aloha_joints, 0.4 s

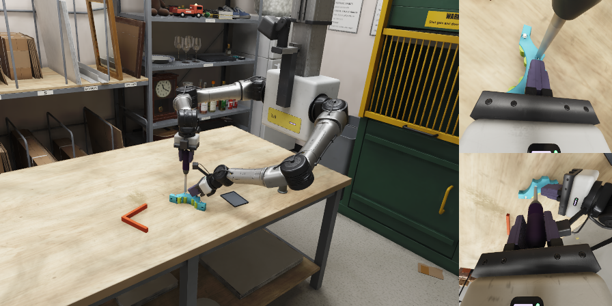R joints 83 25 -86 89 -97 91 -158, 563 -86 207, 0 0 -100, -67 74 0, 30. L joints 68 22 -102 93 24 -27 53, 546 -55 56, 46 -64 -61, -81 -59 0, 0. Torso joints 321. Base. Camera 1319 1095 834, -59 -71 -39, -78 62 7
[1.181, 0.385, -1.789, 1.624, 0.427, -0.478, 0.933, 0.00, 1.443, 0.436, -1.497, 1.555, -1.687, 1.588, -2.765, 0.31, 0.321, 0.000, 0.000, 0.000]

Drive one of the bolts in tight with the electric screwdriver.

[1.172, 0.381, -1.798, 1.615, 0.428, -0.481, 0.933, 0.00, 1.440, 0.434, -1.498, 1.562, -1.688, 1.588, -2.757, 0.00, 0.321, 0.000, 0.000, 0.000]
